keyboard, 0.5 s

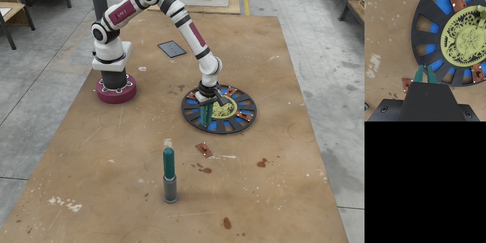R 91 761 801, 0 100 0, 90 0 44, 11. Camera 1563, 0 69 72, 100 0 0

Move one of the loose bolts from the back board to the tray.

> d2 f7 s4 q1
